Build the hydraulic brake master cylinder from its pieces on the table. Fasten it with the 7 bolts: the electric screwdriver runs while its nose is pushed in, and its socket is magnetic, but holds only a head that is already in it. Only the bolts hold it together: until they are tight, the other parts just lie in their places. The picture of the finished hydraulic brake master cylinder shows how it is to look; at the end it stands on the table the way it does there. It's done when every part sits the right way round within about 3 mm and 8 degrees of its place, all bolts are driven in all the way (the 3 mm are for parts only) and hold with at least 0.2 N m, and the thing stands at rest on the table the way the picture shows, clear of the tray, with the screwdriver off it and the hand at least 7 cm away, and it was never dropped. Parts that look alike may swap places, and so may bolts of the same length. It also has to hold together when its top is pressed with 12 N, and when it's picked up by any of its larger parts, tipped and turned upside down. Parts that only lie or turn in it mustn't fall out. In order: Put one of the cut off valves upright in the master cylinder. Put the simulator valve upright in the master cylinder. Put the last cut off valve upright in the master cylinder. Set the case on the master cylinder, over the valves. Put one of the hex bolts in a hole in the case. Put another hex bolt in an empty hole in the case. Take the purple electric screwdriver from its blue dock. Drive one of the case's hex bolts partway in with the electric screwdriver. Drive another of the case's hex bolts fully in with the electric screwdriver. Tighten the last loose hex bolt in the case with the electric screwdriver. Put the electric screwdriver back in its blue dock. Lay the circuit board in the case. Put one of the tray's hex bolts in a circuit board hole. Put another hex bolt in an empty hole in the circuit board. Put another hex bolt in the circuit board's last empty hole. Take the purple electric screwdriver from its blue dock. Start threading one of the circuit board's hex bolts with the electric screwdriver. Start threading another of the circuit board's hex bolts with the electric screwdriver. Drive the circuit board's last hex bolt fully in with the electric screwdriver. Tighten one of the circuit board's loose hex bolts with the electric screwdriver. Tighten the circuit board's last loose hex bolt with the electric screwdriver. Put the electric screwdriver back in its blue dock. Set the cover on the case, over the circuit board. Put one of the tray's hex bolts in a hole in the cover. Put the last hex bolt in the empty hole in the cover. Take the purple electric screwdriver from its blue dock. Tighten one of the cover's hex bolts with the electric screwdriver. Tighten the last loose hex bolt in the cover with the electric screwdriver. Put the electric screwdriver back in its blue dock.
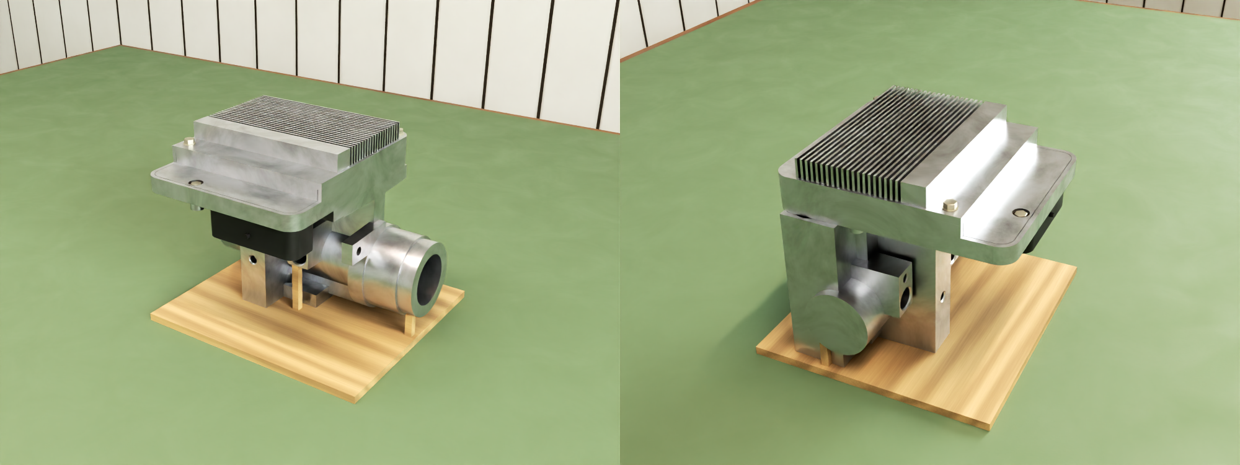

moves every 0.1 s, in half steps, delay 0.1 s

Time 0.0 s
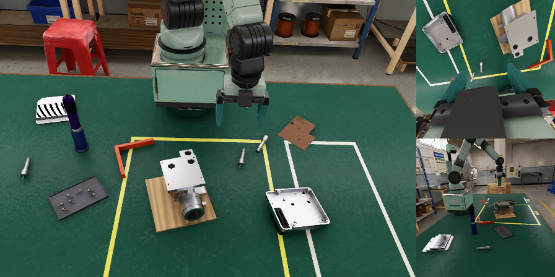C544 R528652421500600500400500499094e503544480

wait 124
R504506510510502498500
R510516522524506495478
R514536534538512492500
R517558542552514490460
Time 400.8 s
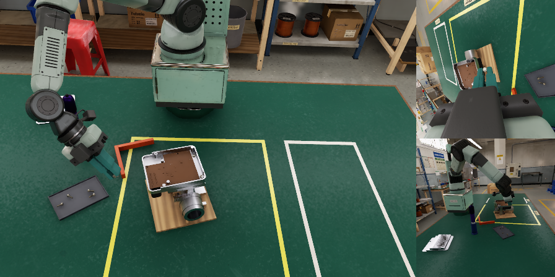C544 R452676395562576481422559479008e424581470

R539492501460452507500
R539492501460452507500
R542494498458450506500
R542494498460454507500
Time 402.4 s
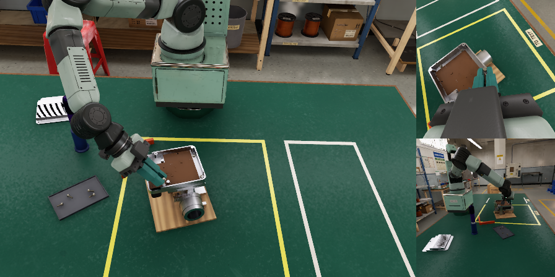C544 R480681395569570483475501403008e418594469

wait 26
R500502500
R500506500
R499508502
R500508500
R500506500
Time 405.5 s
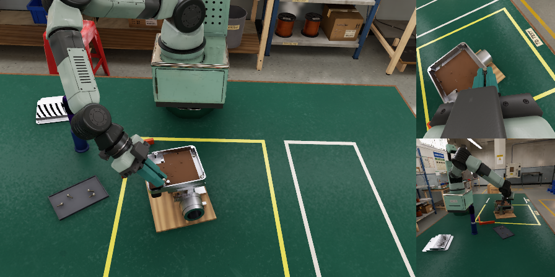C544 R480682395569570483475501403008e418594468

R500504500
R499504502
R500504500
R500504500
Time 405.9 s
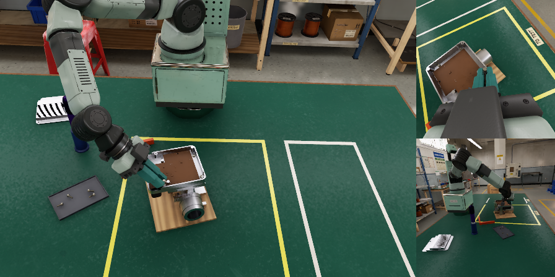C544 R480683395569570483475500403008e418595468

R500500500
hold
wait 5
R500500500500500500513
hold
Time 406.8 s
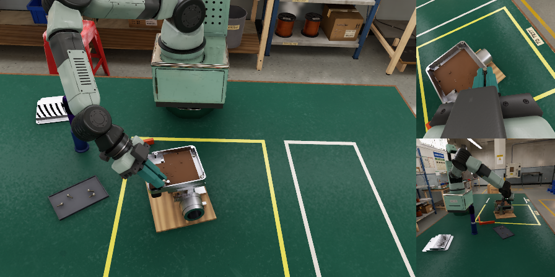C544 R480683395569570483475501403008e418595468

hold
hold
hold
hold
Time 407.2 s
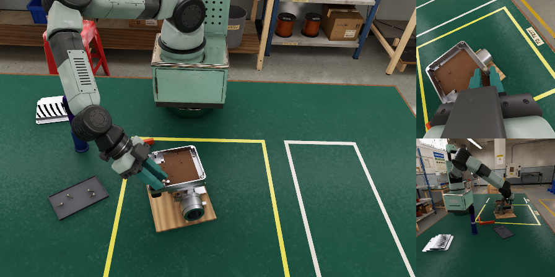C544 R480683395569570483475501403021e418595468

hold
hold
hold
R500500500501500507500
R498500499505500515500
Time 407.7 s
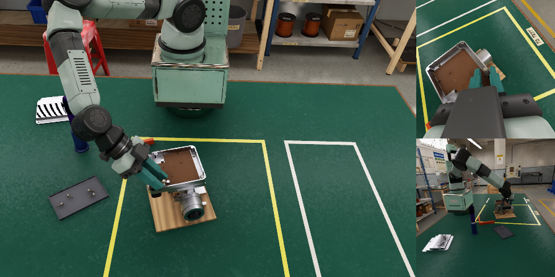C544 R480683395569570483475501403021e418595468

R498498499505498524500
R497498501506498531500
R499498502509500534500
R497496501509502534500
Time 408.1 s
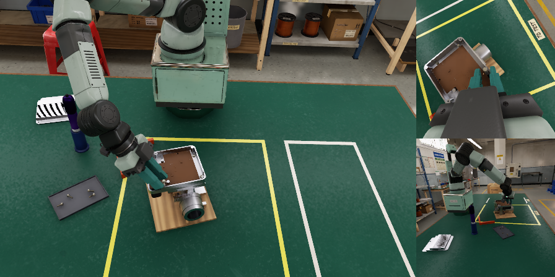C544 R480683395557581486476500403021e427585464

R497496501509500536500
R497498501509500536500
R500498500509500536500
R498496499509500536500
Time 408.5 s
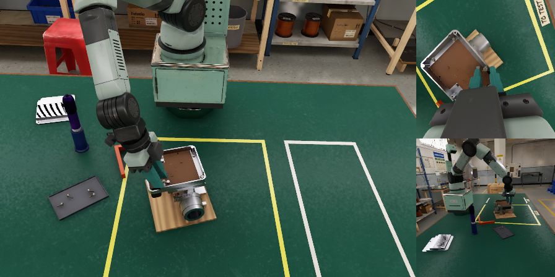C544 R479683395533594492475500403021e445573459

R498494499509500534500
R499496502508500532500
R499498502506500527500
R500498500505500519500
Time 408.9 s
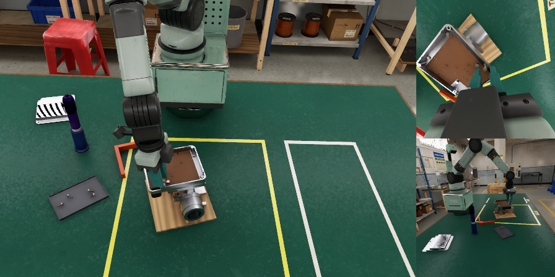C544 R479682395509600498475500403021e462567454

hold
hold
R500500500499500502500
hold
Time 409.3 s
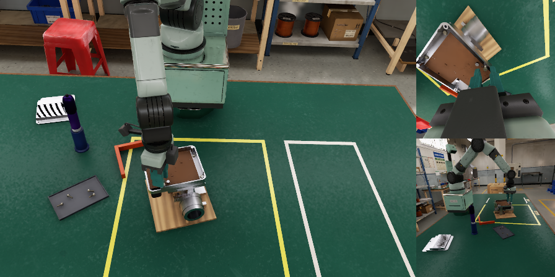C544 R479682395501600500475500403021e468566453

hold
hold
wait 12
R498502499
R498502499500500500497
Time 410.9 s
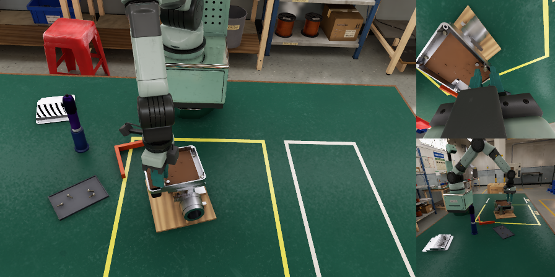C544 R479682395500600499475499403021e468566453

R498500499
R500500500500500500497
R500500500
R500500500500500500497
